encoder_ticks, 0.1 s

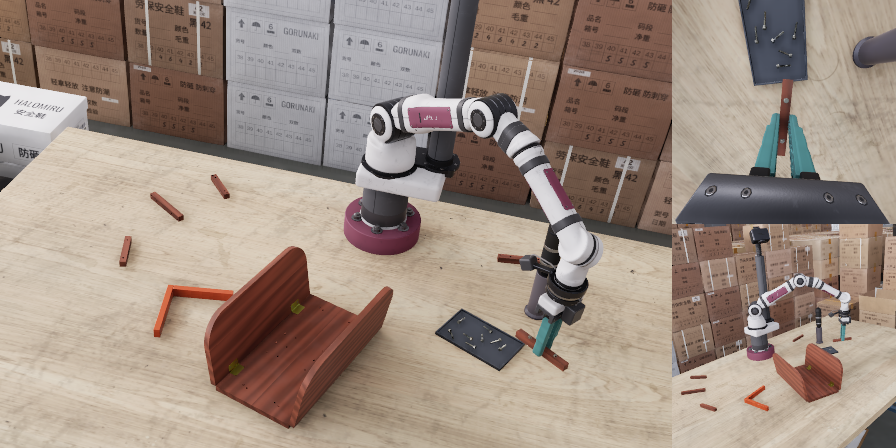R joints -48 56 67 -21 73 -25, 332 372 66, -5 -6 -100, -81 59 0, 12. Camera 1606 227 1195, -79 -16 -59, -25 97 7
1498,2683,2807,1813,2875,1758,12

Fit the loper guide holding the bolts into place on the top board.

1550,2595,2914,1805,2861,1693,0
